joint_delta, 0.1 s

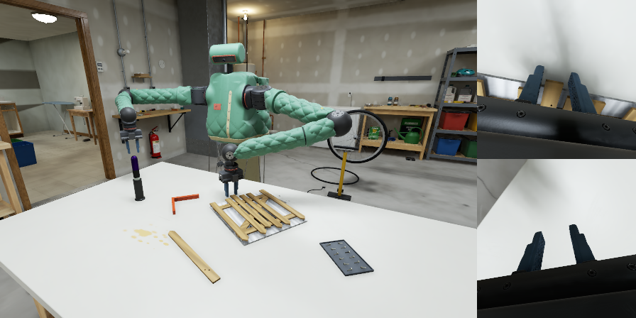R joints 90 68 -100 125 -96 82 -2, 612 -330 172, 0 1 -100, -86 50 0, 38. L joints 71 65 -97 127 -112 75 -56, 553 297 26, 0 0 -100, -86 52 0, 38. Torso joints 673. Base. Camera 1441 839 539, -83 -47 -31, -49 87 0

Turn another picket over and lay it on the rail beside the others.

L499497500502498501504500
